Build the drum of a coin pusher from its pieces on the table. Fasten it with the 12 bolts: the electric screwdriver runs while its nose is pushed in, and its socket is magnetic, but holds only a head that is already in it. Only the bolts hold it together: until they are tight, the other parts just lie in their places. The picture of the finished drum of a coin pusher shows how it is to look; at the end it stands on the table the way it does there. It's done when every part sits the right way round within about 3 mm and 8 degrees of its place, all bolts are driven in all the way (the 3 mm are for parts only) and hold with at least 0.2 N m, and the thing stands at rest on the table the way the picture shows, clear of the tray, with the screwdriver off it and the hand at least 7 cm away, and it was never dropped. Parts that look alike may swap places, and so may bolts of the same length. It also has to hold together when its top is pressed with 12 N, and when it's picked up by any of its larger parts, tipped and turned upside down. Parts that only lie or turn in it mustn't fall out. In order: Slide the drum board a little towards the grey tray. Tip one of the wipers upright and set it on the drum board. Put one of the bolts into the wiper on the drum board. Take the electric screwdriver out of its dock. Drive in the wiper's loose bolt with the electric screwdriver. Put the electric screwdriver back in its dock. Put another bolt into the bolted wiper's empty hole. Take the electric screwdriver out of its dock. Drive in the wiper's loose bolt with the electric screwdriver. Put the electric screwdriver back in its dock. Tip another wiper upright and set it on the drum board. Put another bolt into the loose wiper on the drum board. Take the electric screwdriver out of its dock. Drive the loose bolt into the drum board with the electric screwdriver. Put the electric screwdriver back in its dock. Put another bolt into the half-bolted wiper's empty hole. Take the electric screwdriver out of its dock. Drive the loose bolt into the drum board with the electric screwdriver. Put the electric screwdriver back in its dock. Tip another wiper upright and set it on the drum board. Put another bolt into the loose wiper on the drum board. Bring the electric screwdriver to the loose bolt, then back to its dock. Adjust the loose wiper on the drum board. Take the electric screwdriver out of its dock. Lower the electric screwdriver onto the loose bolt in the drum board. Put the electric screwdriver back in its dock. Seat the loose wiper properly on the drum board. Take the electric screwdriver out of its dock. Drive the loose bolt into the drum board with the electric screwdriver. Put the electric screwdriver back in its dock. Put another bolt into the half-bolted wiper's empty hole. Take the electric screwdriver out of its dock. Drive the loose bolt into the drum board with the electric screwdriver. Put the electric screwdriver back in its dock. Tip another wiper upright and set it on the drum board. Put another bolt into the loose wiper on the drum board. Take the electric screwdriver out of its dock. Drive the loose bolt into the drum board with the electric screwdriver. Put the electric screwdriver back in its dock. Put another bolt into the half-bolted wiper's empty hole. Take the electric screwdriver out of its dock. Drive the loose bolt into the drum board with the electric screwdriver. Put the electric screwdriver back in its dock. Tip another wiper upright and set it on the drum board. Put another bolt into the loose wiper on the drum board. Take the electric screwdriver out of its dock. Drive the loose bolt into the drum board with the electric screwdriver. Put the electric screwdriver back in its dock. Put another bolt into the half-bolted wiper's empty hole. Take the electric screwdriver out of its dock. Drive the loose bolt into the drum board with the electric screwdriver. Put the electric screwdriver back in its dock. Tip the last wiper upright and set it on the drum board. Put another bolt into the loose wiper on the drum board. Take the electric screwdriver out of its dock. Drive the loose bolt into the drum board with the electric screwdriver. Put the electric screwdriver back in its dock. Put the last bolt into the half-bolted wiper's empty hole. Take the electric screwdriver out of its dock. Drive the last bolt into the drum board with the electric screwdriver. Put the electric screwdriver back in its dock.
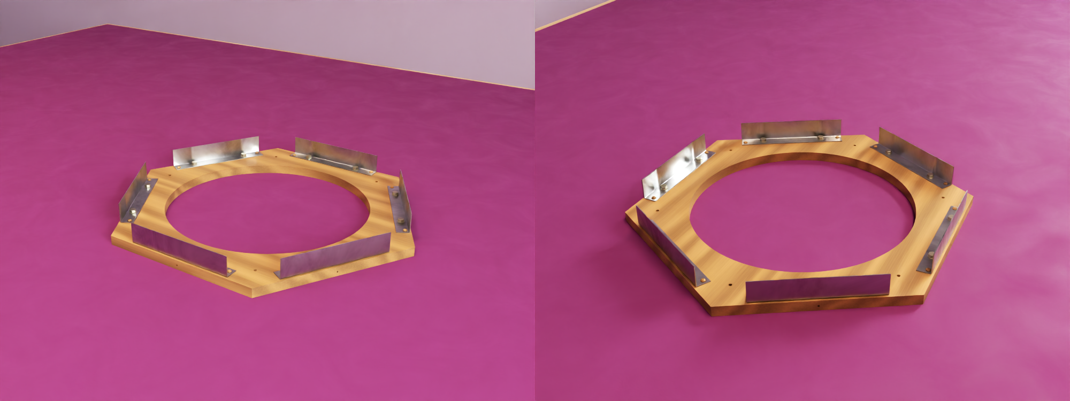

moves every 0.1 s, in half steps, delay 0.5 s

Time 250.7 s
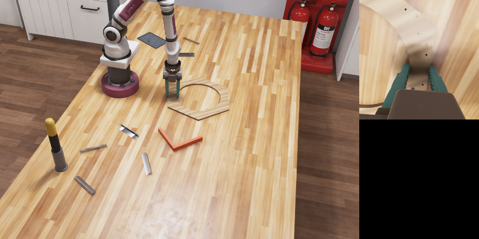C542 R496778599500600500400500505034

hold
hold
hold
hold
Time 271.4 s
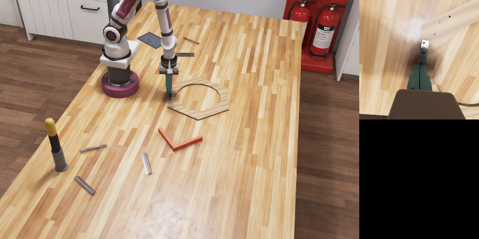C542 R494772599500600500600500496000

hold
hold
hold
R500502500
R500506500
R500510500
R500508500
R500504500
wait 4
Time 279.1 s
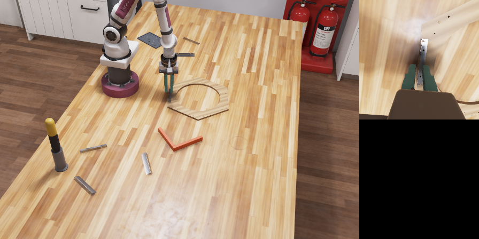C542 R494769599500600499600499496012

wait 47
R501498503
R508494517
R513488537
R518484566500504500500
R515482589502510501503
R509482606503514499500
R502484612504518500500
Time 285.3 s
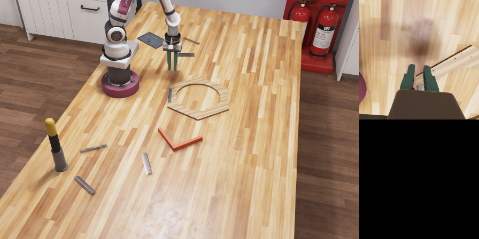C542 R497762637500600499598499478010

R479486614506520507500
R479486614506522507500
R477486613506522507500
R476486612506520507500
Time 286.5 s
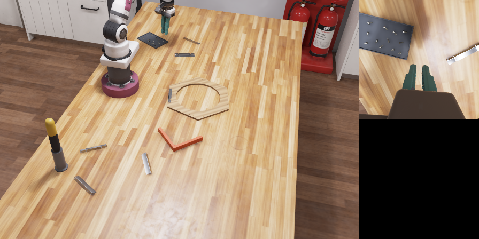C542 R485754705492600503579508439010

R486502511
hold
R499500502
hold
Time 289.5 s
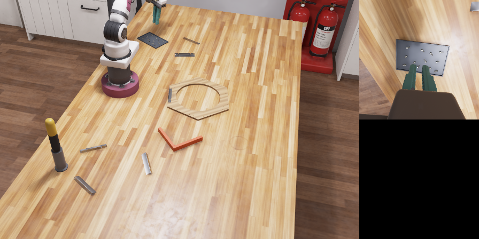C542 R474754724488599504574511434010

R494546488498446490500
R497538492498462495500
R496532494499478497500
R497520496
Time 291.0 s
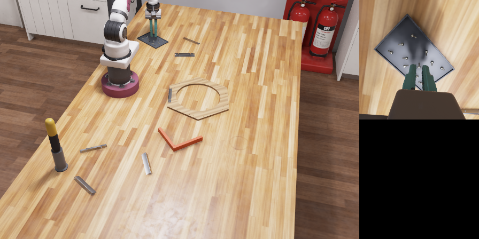C542 R471770721500600498600499498010

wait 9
R501502498
R500512491500498500500
R501520483
R500524480
R501524485500498500500
R500522491
R499518497
R500512500
R500506500
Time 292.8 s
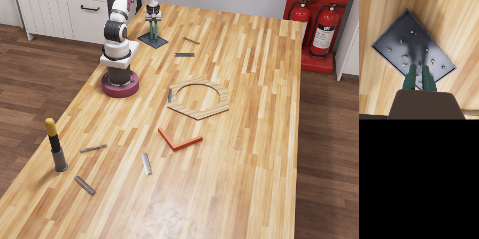C542 R472774718500600498600500499010

R500502500
hold
hold
hold
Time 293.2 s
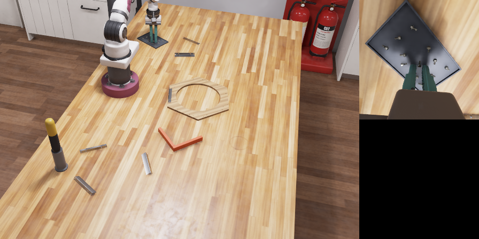C542 R472778717500600497600500500010

hold
hold
hold
hold
hold
R500498500
R500496500
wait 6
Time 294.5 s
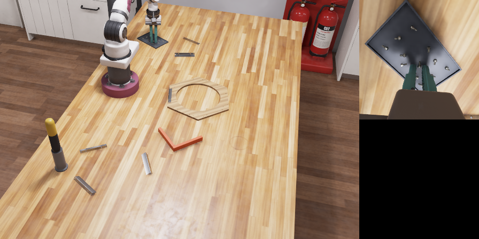C542 R472777717500600498600500500010

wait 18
R500500500500500500490
hold
hold
hold
hold
hold
hold
hold
hold
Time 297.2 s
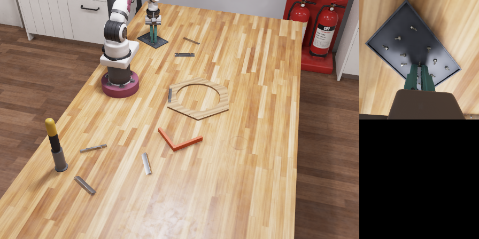C542 R472777717500600498600500500006

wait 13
R502492501
R507476499
R524464487496502500500
R546462464491506500500
R560468440481512502500
R561476418469518505500
R555482407461524508500
R549484401457528511500
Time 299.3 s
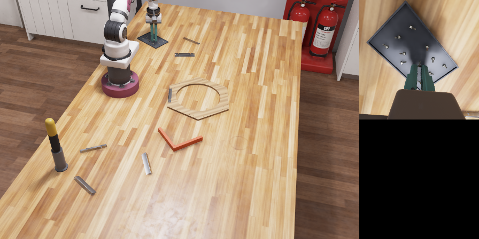C542 R474773716500600497600500500006

R542486396456532514500
R538488396457532517500
R534490395458534518500
R530490395461536521500
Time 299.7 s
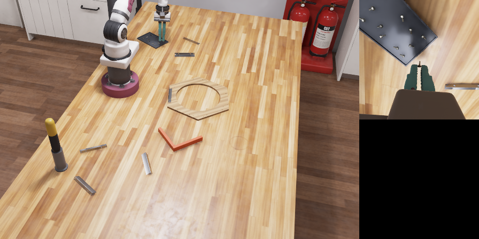C542 R484768703496598483599502490006

R526492393463538522500
R525494390465540523500
R524494389467540524500
R519494390470542526500
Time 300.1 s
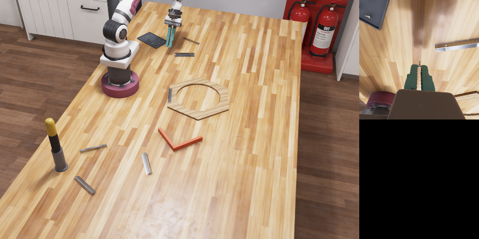C542 R494765680476587456593507464006

R516494392473542525500
R515496394475544526500
R512496395477544525500
R507498397480544524500
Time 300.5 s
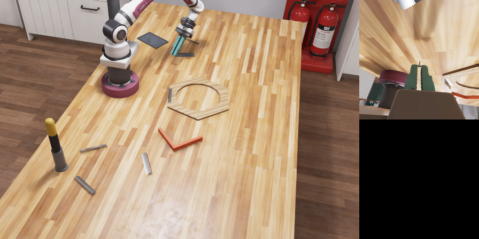C542 R499763657449569448577510437006

R505500396481544522500
R502500397483544523500
R500502396485544522500
R495502398487544518500
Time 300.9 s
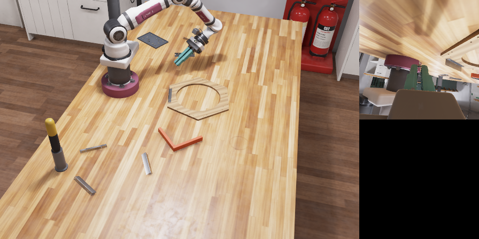C542 R501762638426552457555509417006

R488506399488538516500
R479508399490530513500
R474518415494520508500
R470534442
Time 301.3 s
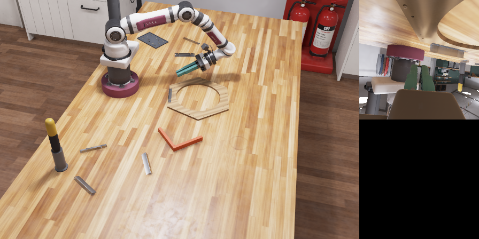C542 R502762614407533482520504402006

R473544467
R482540487
R493526497
R498512499
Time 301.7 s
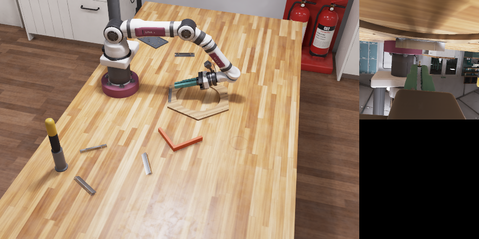C542 R498763595403524503496498400006

hold
hold
hold
hold
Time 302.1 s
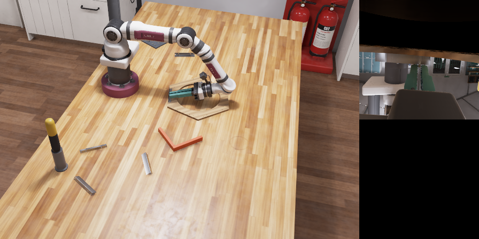C542 R494771591403523503496498400006

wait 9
R499502502
R496504503
R496504503
hold
R500502500
hold
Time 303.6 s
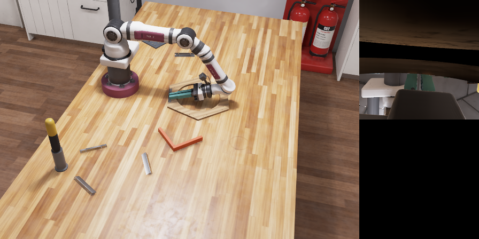C542 R494771591403524503496498400006

R500502500
hold
R502502501
R502504501
R502504501
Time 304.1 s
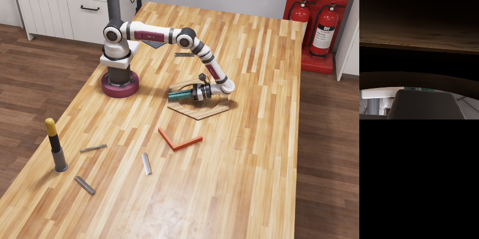C542 R493772591403524503496498400006

R502504501
R502504501
R500504500
R500504500
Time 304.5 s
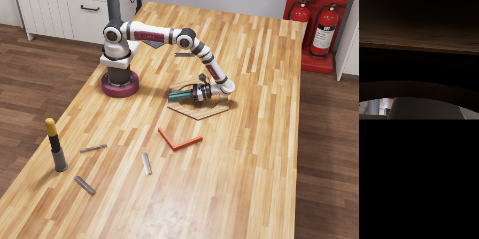C542 R494773591403524503496498400006

hold
hold
hold
hold
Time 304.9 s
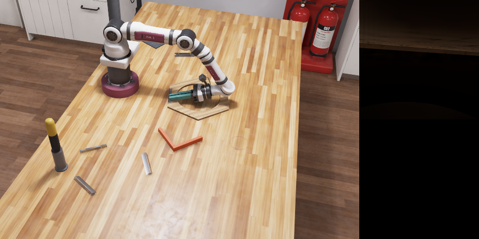C542 R494773591403524503496498400006

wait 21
R497502501
hold
hold
hold
hold
hold
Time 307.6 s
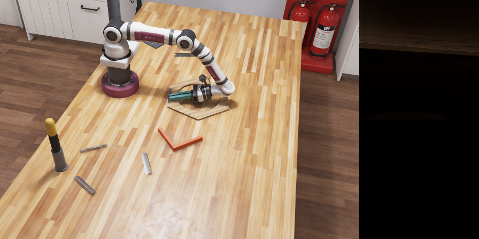C542 R494774591403524503496498400006

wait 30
R500500500500500500514
R500500500500500500505
hold
hold
R503496499
R509490500
R513480500500500500511
R515468501
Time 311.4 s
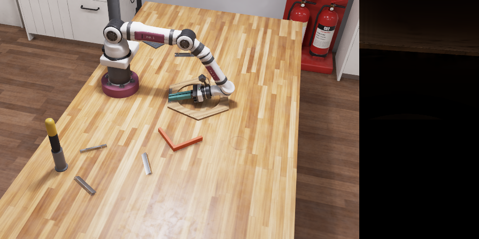C542 R494774591403524503496498400015

R513464500
R509470500
R504480500
R503490499
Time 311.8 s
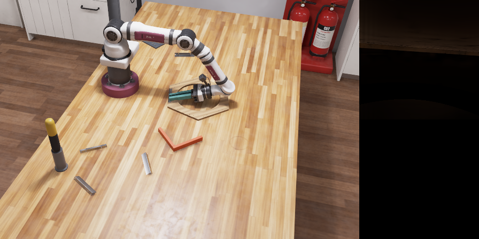C542 R495772591403524503496498400011

hold
hold
hold
hold
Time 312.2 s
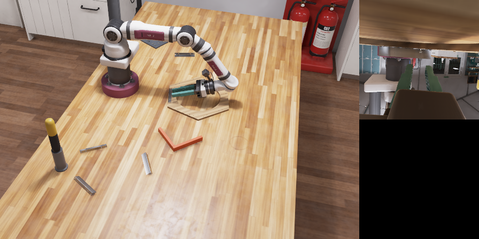C542 R497766591403524503496498400022

hold
hold
hold
hold
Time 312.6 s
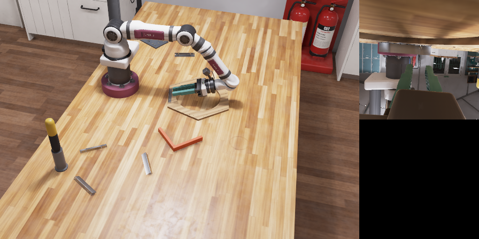C542 R497765591403524503496498400022

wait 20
R498498495
R492492481
R480484464501502498500
R462480444502508492500
R448478431501514485534
R439476427499520479500
R436476425498524477500
R433478426495528473500
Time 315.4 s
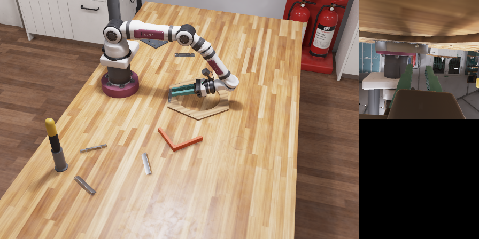C542 R495764587403524504496498400022

R431478430490530469500
R431478432487530467500
R430478434484532468500
R428478433480536468500
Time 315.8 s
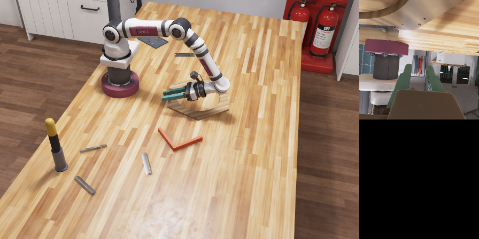C542 R485760575407535515484500401034

R426478432474538470500
R424478431472540471500
R424478431469542472500
R423478433465544472500
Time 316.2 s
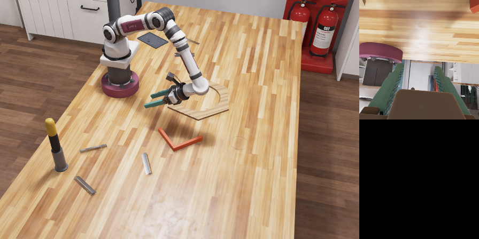C542 R471755561423556531463500407056

R420480436461548475500
R415480436457552478500
R415478436455554479500
R415478437451554481500
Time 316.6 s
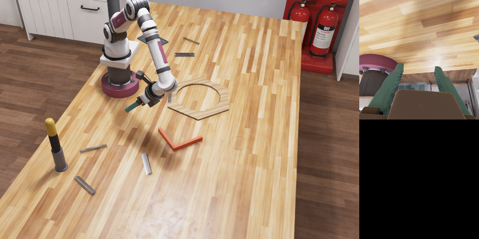C542 R453750545451579538434495425056

R415478440451556486500
R416478443452558489500
R418480444451558492500
R417480445450558494500
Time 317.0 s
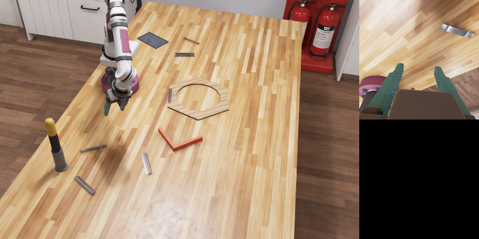C542 R436746533479594525411492455056

R420482449455554497500
R424482455462546500500
R435486465475532501500
R451492477486516502500
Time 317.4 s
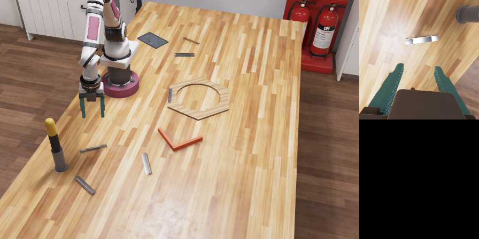C542 R419742521494600497400494497056

R468496487
R485498495
hold
R498500499
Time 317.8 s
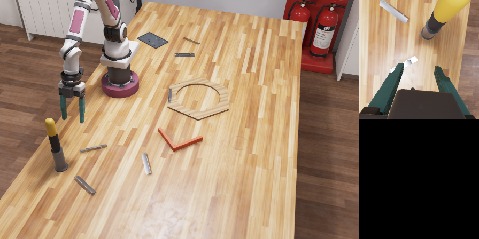C542 R405739513491596474404499530056

hold
hold
hold
hold
